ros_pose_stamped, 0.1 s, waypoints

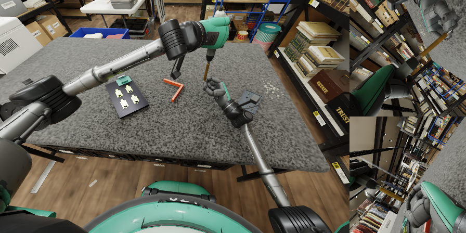R 552 -60 159, 15 96 25, 99 -16 3, 0, tips 18 41 106, 19 53 107, 7 45 63, -10 43 56, -22 41 51. L 613 -68 330, 100 -6 -7, 7 98 16, 0, tips 35 -64 103, 20 -39 66, 6 -38 66, -9 -33 63, -21 -31 61. Base. Camera 137 8 508, 55 7 -83, 10 -99 -1
right_pose: {position: {x: 0.5519, y: -0.0601, z: 0.1593}, orientation: {x: -0.460, y: -0.405, z: -0.609, w: 0.504}}
right_gripper: {position: 0.0000}
right_thumb: {thumb_x: 0.0182, thumb_y: 0.0408, thumb_z: 0.1059}
right_index: {index_x: 0.0189, index_y: 0.0534, index_z: 0.1074}
right_middle: {middle_x: 0.0066, middle_y: 0.0447, middle_z: 0.0626}
right_ring: {ring_x: -0.0099, ring_y: 0.0426, ring_z: 0.0564}
right_little: {little_x: -0.0219, little_y: 0.0412, little_z: 0.0513}
left_pose: {position: {x: 0.6130, y: -0.0676, z: 0.3298}, orientation: {x: 0.082, y: 0.725, z: 0.033, w: 0.683}}
left_gripper: {position: 0.0000}
left_thumb: {thumb_x: 0.0345, thumb_y: -0.0641, thumb_z: 0.1028}
left_index: {index_x: 0.0204, index_y: -0.0391, index_z: 0.0663}
left_middle: {middle_x: 0.0059, middle_y: -0.0378, middle_z: 0.0665}
left_ring: {ring_x: -0.0094, ring_y: -0.0333, ring_z: 0.0630}
left_little: {little_x: -0.0210, little_y: -0.0314, little_z: 0.0608}
base: {forward: 0.0000, left: 0.0000, turn_left: 0.000}

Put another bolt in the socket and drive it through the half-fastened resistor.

right_pose: {position: {x: 0.5519, y: -0.0596, z: 0.1616}, orientation: {x: -0.458, y: -0.406, z: -0.608, w: 0.506}}
right_thumb: {thumb_x: 0.0190, thumb_y: 0.0444, thumb_z: 0.1045}
right_index: {index_x: 0.0195, index_y: 0.0495, index_z: 0.1051}
right_middle: {middle_x: 0.0066, middle_y: 0.0448, middle_z: 0.0626}
right_ring: {ring_x: -0.0101, ring_y: 0.0429, ring_z: 0.0570}
right_little: {little_x: -0.0210, little_y: 0.0408, little_z: 0.0527}
left_pose: {position: {x: 0.6130, y: -0.0678, z: 0.3300}, orientation: {x: 0.082, y: 0.727, z: 0.033, w: 0.681}}
left_thumb: {thumb_x: 0.0340, thumb_y: -0.0653, thumb_z: 0.1020}
left_index: {index_x: 0.0208, index_y: -0.0471, index_z: 0.0573}
left_middle: {middle_x: 0.0049, middle_y: -0.0448, middle_z: 0.0585}
left_ring: {ring_x: -0.0094, ring_y: -0.0412, ring_z: 0.0531}
left_little: {little_x: -0.0218, little_y: -0.0390, little_z: 0.0482}
base: {forward: 0.0002, left: -0.0006, turn_left: 0.000}
